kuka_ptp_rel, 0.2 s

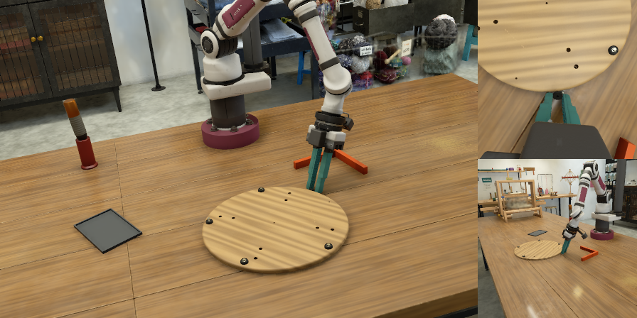R joints -28 47 104 -50 42 114, 397 105 15, 16 -33 -93, -90 -44 0, 15. Camera 1395 -280 634, -88 19 -45, 25 96 -10

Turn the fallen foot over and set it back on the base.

PTP_REL {A1 -0.29, A2 -0.38, A3 0.06, A4 0.26, A5 0.40, A6 -0.26}
GRIP(12.5)
